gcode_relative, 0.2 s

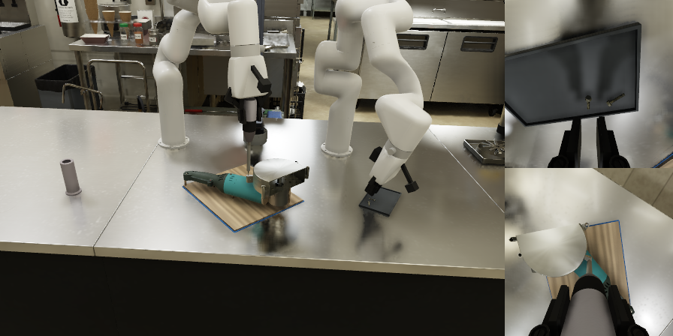R 488 -1 304, 16 10 -98, 50 -87 -1, 38. L 421 390 54, -21 -22 -95, 73 -68 0, 15. Camera 1468 48 674, -88 -3 -48, -5 100 3

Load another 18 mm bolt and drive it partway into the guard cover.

T1 G91 G1 X0.1 Y0.2 Z-3.2 A0.0 B0.0 C0.0 S0.0
